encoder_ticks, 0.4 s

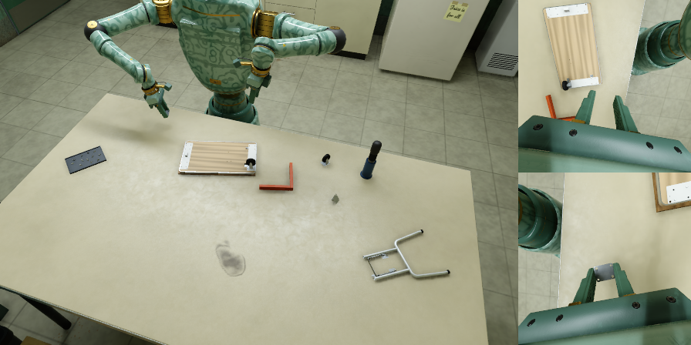R joints 95 47 -105 118 -114 73 -60, 408 -138 824, -8 26 -96, 94 34 1, 31. L joints 125 70 -101 121 144 -106 -10, 414 284 1016, -2 -19 -98, -100 7 0, 33. Torso joints 260. Base. Camera 1450 644 1854, -62 -20 -76, -31 95 1
3127,2581,852,3394,754,2875,1369,31,3470,2846,894,3421,3687,840,1939,33,260,0,0,2048

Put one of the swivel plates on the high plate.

3134,2584,898,3398,820,2833,1246,0,3386,2802,946,3369,3700,1015,1779,31,263,0,0,2048
